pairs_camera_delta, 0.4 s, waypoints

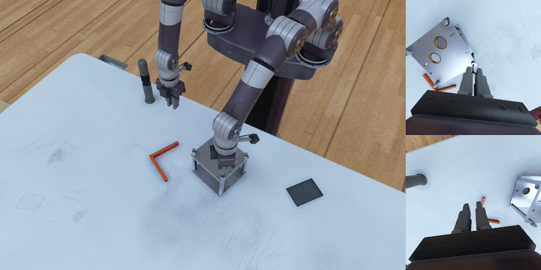R -114 -120 1212, 1 58 82, 83 45 -33, 16. L 69 106 1031, 1 58 81, 6 81 -58, 11. Base. Camera 1863, 0 -58 -81

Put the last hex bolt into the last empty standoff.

R: position x=+0 y=+0 z=+0 | L: position x=+0 y=+5 z=+7 rotation rx=+0.4 ry=-0.5 rz=+0.3 grip=-10 | base forward=+0 left=+0 turn_left=+0.0
